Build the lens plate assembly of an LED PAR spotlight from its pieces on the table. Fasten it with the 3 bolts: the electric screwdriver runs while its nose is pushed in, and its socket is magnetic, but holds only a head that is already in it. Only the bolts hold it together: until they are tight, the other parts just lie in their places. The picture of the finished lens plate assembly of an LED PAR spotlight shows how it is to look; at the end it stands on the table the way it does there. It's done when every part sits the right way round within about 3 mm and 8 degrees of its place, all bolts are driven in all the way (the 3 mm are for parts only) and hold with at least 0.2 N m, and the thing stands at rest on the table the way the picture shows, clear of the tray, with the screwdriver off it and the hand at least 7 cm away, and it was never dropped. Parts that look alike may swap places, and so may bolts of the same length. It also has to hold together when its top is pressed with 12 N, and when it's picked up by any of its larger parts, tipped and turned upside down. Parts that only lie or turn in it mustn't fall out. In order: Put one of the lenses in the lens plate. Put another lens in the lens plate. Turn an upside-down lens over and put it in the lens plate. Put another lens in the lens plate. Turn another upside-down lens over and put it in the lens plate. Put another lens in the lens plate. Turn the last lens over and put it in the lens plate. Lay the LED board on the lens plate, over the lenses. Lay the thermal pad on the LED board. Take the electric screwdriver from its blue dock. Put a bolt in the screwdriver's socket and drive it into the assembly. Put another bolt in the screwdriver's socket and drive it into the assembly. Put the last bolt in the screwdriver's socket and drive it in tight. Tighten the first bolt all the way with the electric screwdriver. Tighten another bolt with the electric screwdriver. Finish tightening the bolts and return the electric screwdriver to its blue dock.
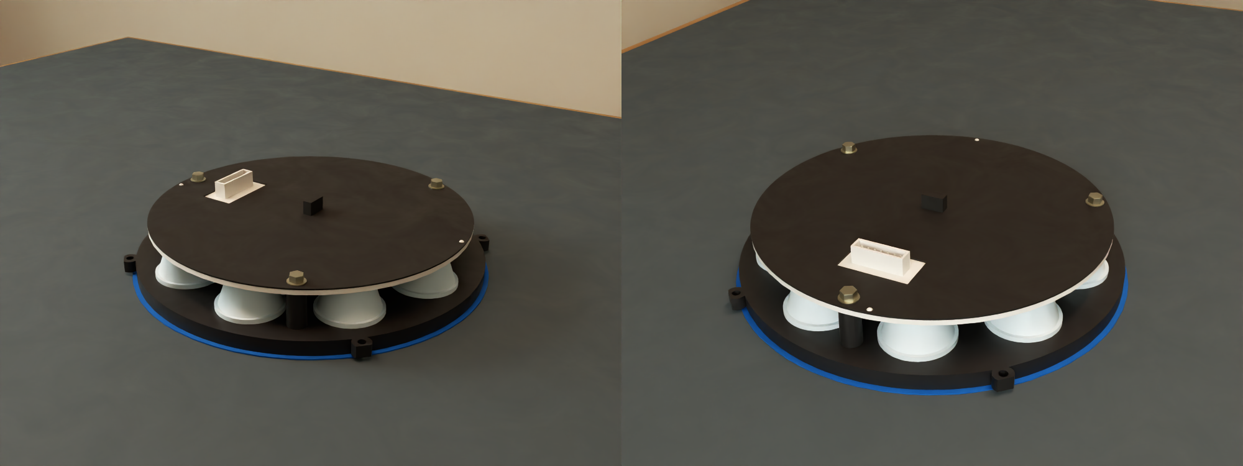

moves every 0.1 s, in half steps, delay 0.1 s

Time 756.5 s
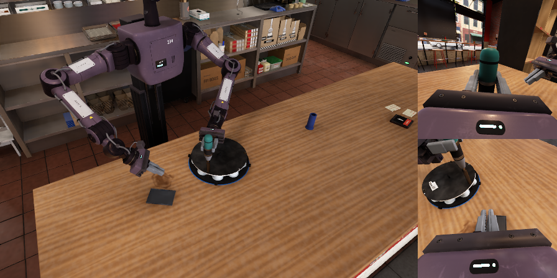C540 R455699434576565504503502400005e352620481 L501681451482494402402500518036e532653585

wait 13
L500506503
L500510503
hold
L499508501
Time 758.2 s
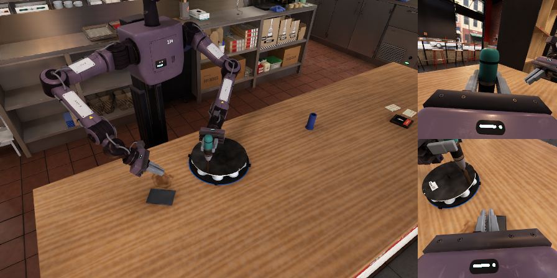C540 R455698434576565504503502400005e352620481 L501682451482494402402500518036e532653585

L499510501
hold
hold
hold
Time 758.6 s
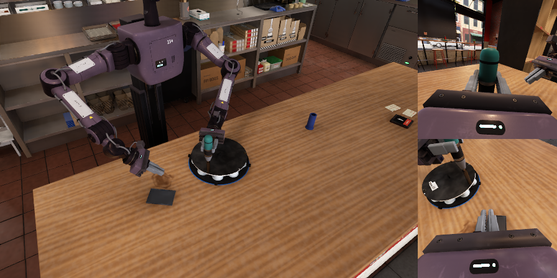C540 R455698434576565504503502400005e352620481 L501682451482494402402500518036e531653585

hold
L499508504
L499508504
hold
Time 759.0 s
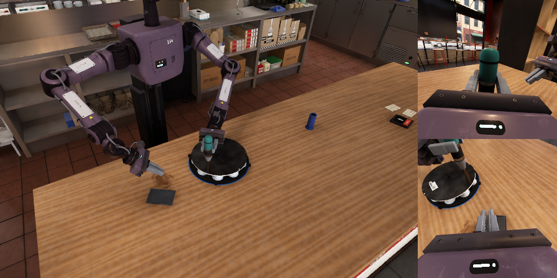C540 R455699434576565504503502400005e352620481 L501682451483494402402500517036e531653585

hold
hold
L499508504
hold
hold
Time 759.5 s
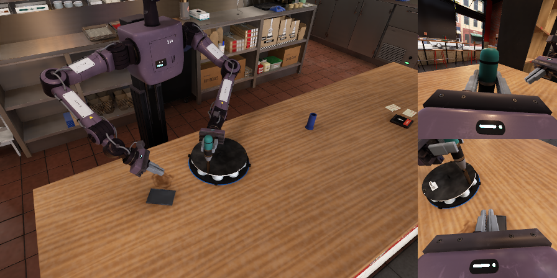C540 R455698434576565504503502400005e352620481 L501682451482494402402500518036e531653585

hold
hold
hold
hold
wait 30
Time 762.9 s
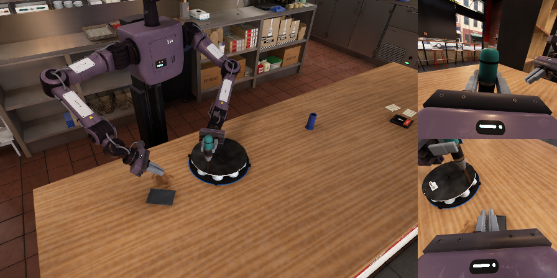C540 R455698434576565504503502400005e352620481 L501682451482494402402500518036e531653585

hold
hold
hold
hold
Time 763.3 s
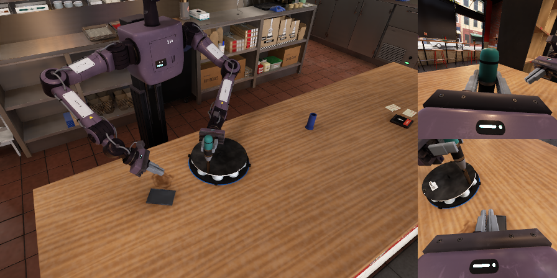C540 R455698434576565504503502400005e352620481 L501682451482494402402500518036e531653585

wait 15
L499500504
L499492504
L500484503
L499472504501502501500e511480497
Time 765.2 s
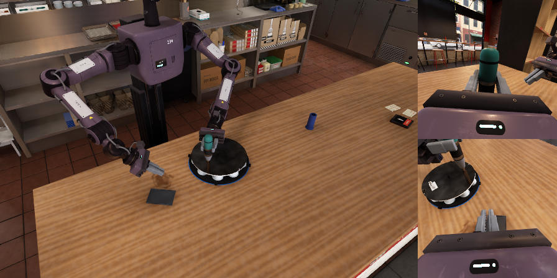C540 R455699434576565504503503400005e352620481 L501681451482494402402500518036e532653585

L498452520500506500500
L491444541500514500500
L487462568501524499500
L483482589501532499500
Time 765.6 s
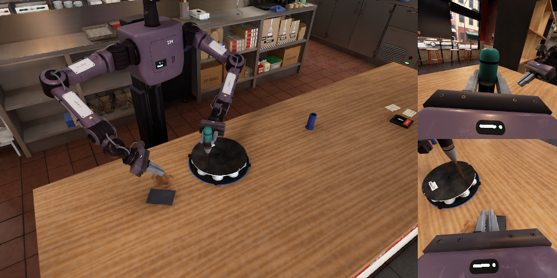C540 R455698434576565504503502400005e351620482 L500673456474495403403500526036e537647589

L482494599501534499500
L481494601501536499500
L479494602503538497500
L481494604501536499500e519462552
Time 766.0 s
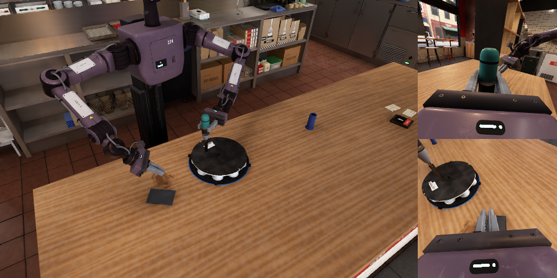C540 R455698434576565504503502400005e352620481 L496672478450498413413500550036e546639603

L482496605501536499500
L483498601501536499500
L486510584501530499500
L488520564501522499500
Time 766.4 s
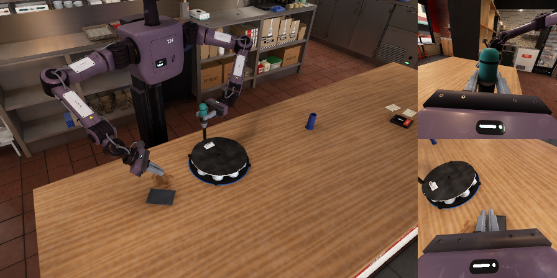C540 R455699434576565504503502400005e352620481 L492672499430500429429500570036e549631615

L492526537500514500500
L497526514500506500500
L499518504
hold
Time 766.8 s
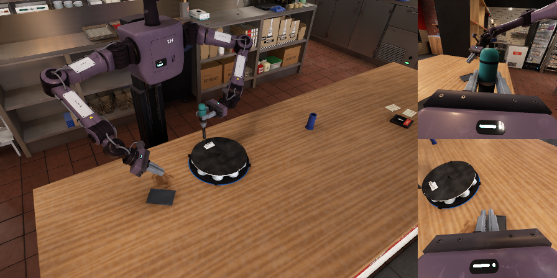C540 R455699434576565504503503400005e352620481 L491678506424501435435500576036e550632618

hold
hold
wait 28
L500502503
L500508503
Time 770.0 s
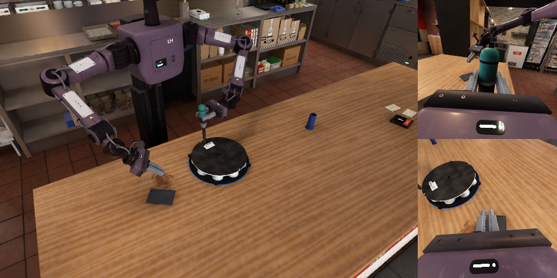C540 R455699434576565504503502400005e352620481 L491678506424501435435500576036e550632617

L500510503
L500510503
L500510503
L500510503
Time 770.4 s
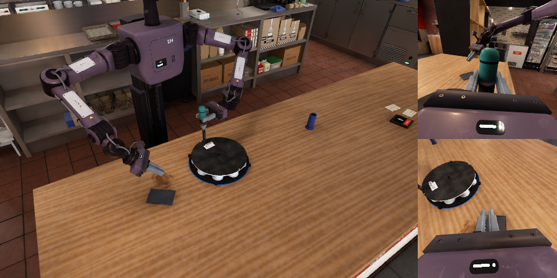C540 R455699434576565504503502400005e352620481 L491681505424501435435500576036e549633617

L500510503
L500510503
hold
hold
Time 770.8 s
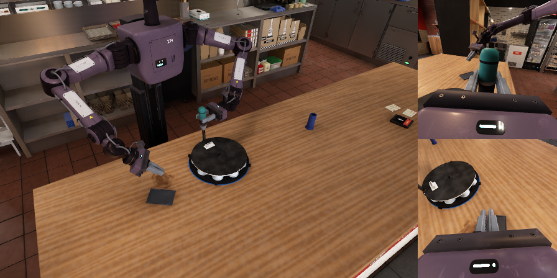C540 R455698434576565504503502400005e352620481 L491681505424501435435500576036e549634616

L503506506499500501500
L507506510496500504500
L507502513494500506500
L507500513494500506500
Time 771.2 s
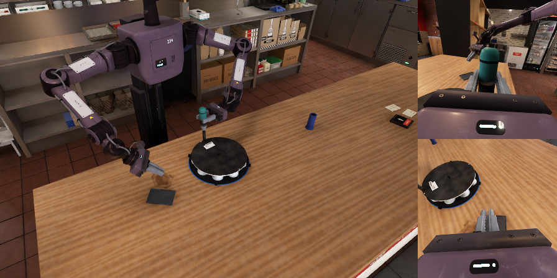C540 R455699434576565504503502400005e352620481 L492682506424498435435500576036e549636616

L506500511
hold
hold
hold
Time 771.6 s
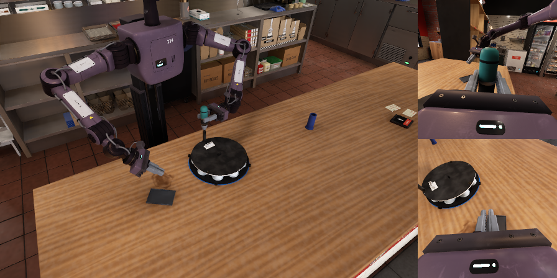C540 R455699434576565504503502400005e352620481 L493682507424494435435500576036e548638618

hold
hold
L501502504503500500500
hold
hold
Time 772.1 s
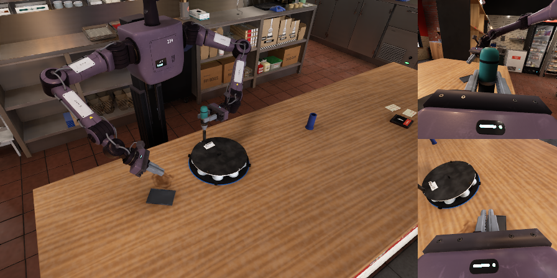C540 R455699434576565504503502400005e352620481 L493682507424493435435500576036e548638618

hold
hold
hold
hold
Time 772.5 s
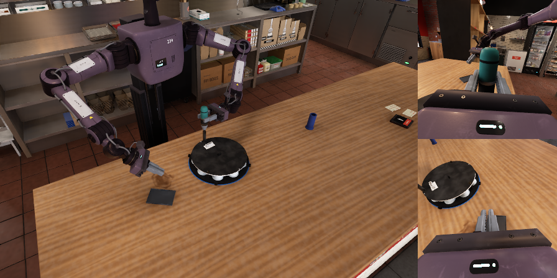C540 R455699434576565504503502400005e352620481 L493682507424493435435500576036e548638618

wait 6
L499504504
L499506504
L500508503
L500510503
hold
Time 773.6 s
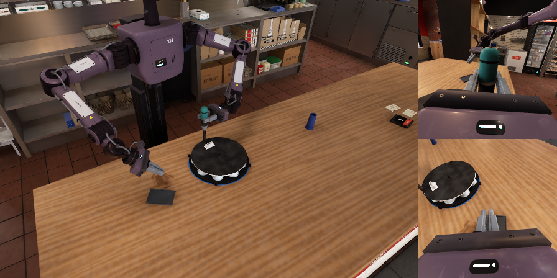C540 R455698434576565504503502400005e352620481 L493682507425493435434500575036e548638617

L499508504
hold
hold
hold
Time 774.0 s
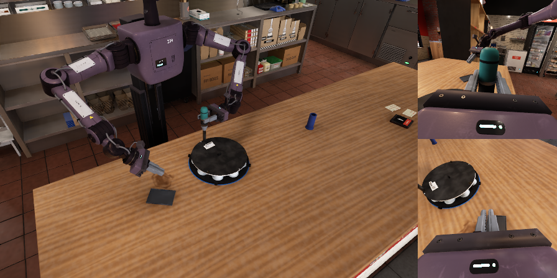C540 R455698434576565504503502400005e352620481 L493683507424493435435500576036e548639617

hold
hold
hold
hold
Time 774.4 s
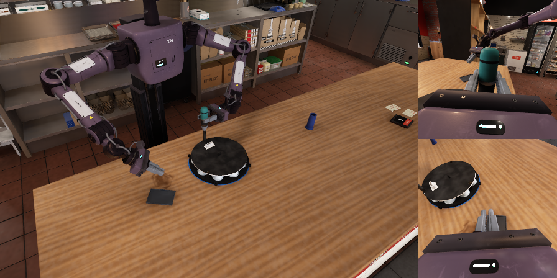C540 R455698434576565504503502400005e352620481 L493683507424494435435500576036e548639617

hold
hold
hold
hold
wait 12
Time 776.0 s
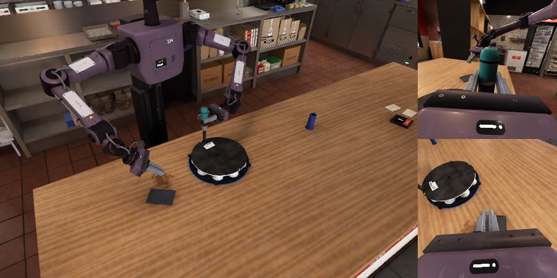C540 R455698434576565504503502400005e352620481 L493683507424494435435500576036e548639617

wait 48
L499500504
L499492504
L499482504
L501472504
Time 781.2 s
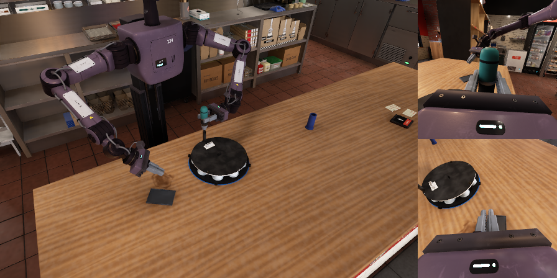C540 R455699434576565504503503400005e352620481 L493682507424494435435500576036e548638618

L514454497500492500500
L529448487500480500500
L543464478500472500500
L555482472500466500500
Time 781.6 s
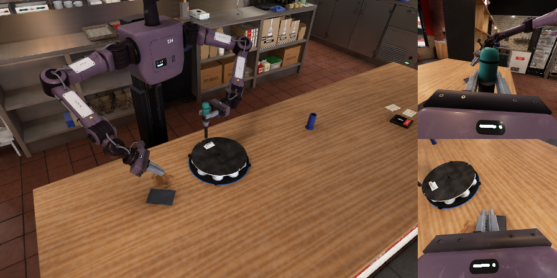C540 R455698434576565504503502400005e352620481 L496674505429495429429499571036e549634621

L560496469501464501500e500502508
L560496469503462500500
L560496472501462499500
L562494473500462500500
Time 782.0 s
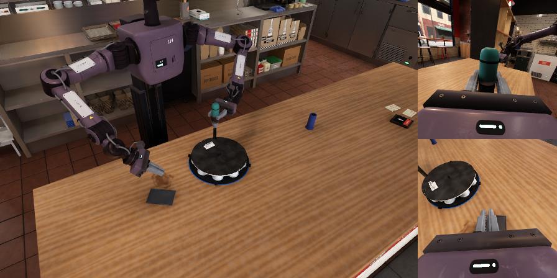C540 R455699434576565504503503400005e352620481 L509673498451496413413498549036e549634624

L562494473500464500500
L562494473501464499500
L562496473501462499500
L562496476503462500500
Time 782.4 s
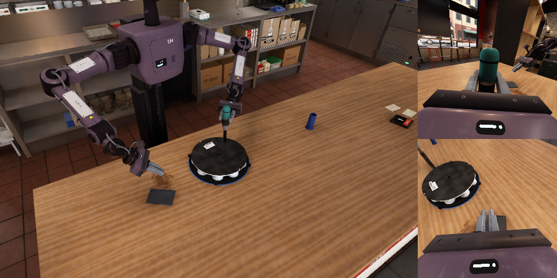C540 R455698434576565504503502400005e352620481 L523672492476498403403499524036e549636625

L560496478503462500500e500508477
L560494478500462500500
L560494478500462500500
L559494476501464499500
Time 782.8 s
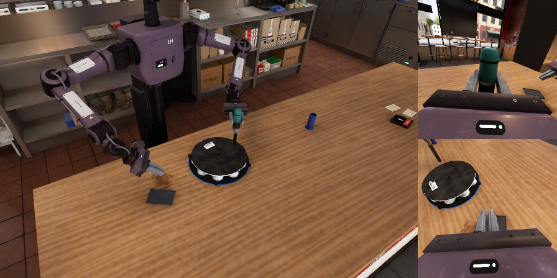C540 R455699434576565504503503400005e352620481 L536672486505499400400499495036e548639621

L552506481501468499500
L545518485500472500500
L527526492500482500500
L507526498
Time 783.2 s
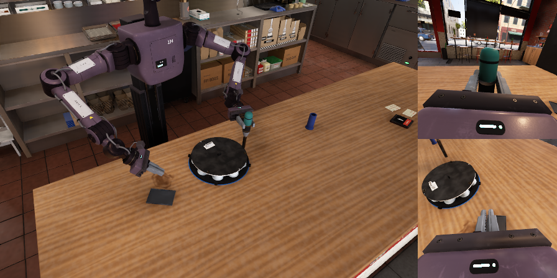C540 R455699434576565504503502400005e352620481 L548674481530501405405499470036e546643614

L500516503
L499504504
hold
hold
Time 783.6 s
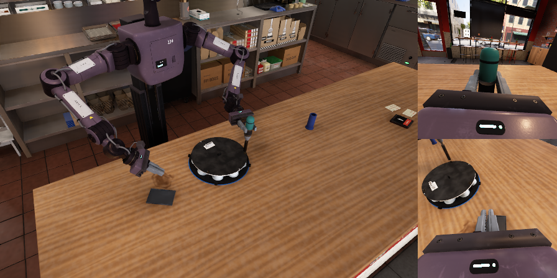C540 R455699434576565504503502400005e352620481 L549678480532501405405499468036e545645613

hold
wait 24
L500500503
L503504503
L503510503
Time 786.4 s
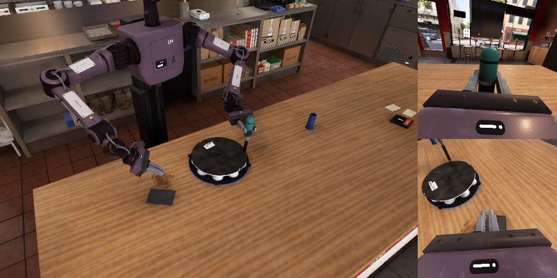C540 R455699434576565504503502400005e352620481 L549679480532501405405499468036e545646612

L501510504
L499510504
L497510503
L497514503
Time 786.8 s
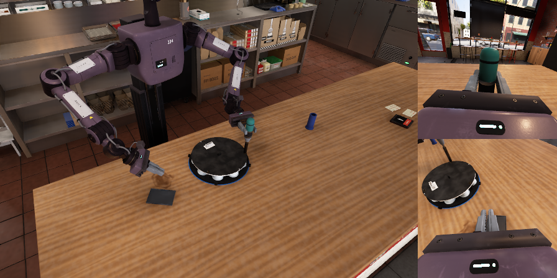C540 R455698434576565504503502400005e352620481 L550681480532500405405499468036e545647612

hold
hold
hold
L502508507499500499500
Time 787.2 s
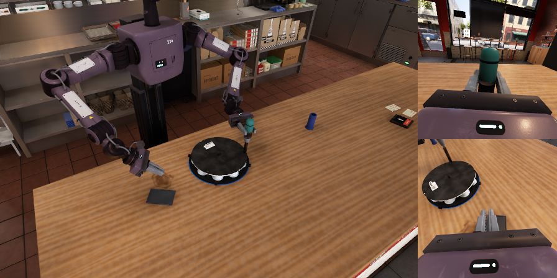C540 R455699434576565504503502400005e352620481 L550681480532500405405499468036e544647612

L497510511496500499500
L496506516494500497500e496506496
L495504517493500496500
L496502513494500497500
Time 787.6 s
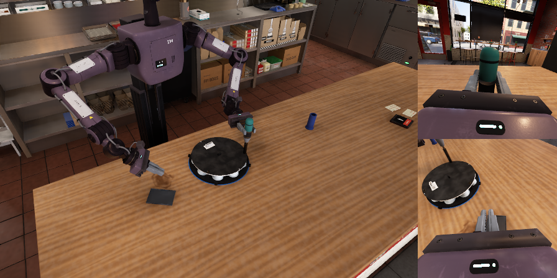C540 R455698434576565504503502400005e352620481 L549682482532496405405500468036e544648611

L497502509
hold
hold
hold
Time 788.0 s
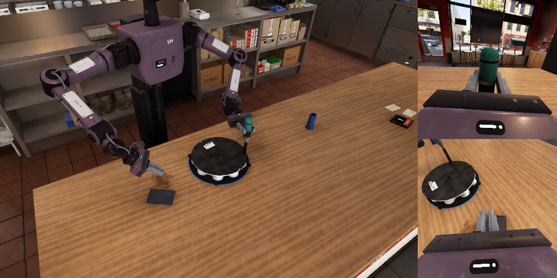C540 R455699434576565504503502400005e352620481 L549682483532493406405500468036e543649611

hold
hold
hold
hold
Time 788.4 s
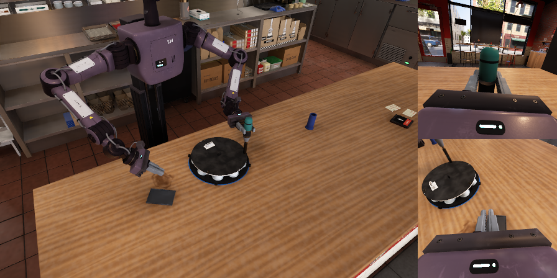C540 R455699434576565504503502400005e352620481 L549682483532493406405500468036e543649611

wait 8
L500506503
L500508503
L500508503
L500510503
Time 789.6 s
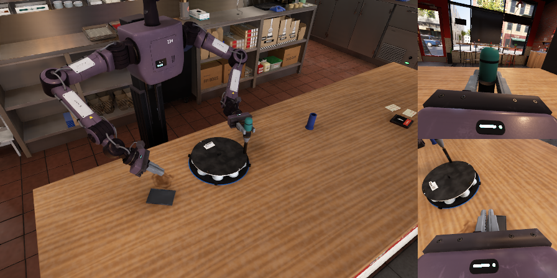C540 R455698434576565504503502400005e352620481 L549682483533493406405500467036e543650611

L500510503
L500510503
hold
hold
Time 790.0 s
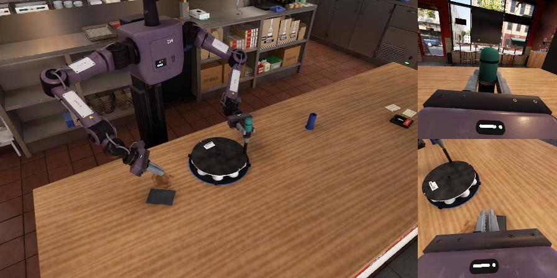C540 R455698434576565504503502400005e352620481 L549683483533493406405499467036e543650611

hold
L500510503
hold
hold
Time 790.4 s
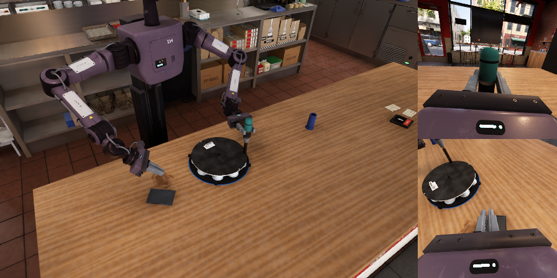C540 R455698434576565504503502400005e352620481 L549683483533493406405499467036e543650611

hold
hold
hold
hold
hold
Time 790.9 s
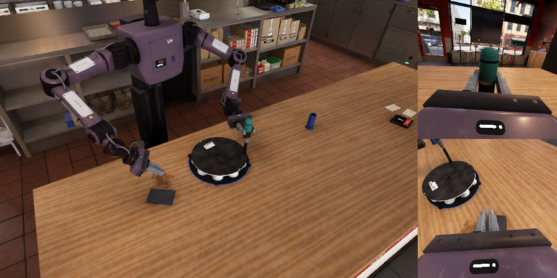C540 R455698434576565504503502400005e352620481 L549683483533493406405499467036e543650611

hold
hold
hold
hold
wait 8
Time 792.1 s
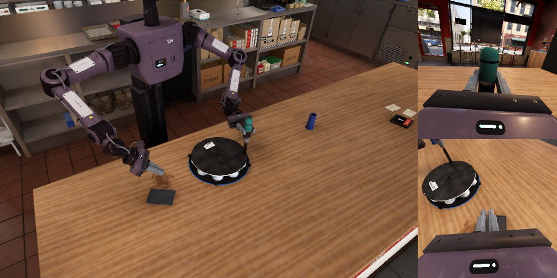C540 R455698434576565504503502400005e352620481 L549683483532493406405499467036e543650611

hold
hold
hold
hold
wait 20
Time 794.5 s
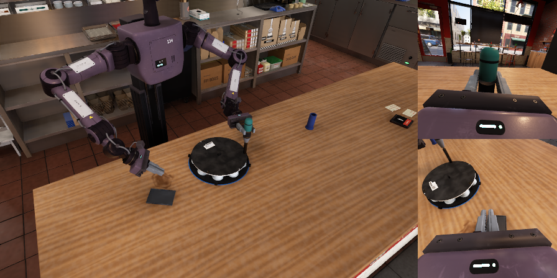C540 R455698434576565504503502400005e352620481 L549683483532493406405499467036e543650611

hold
hold
hold
hold
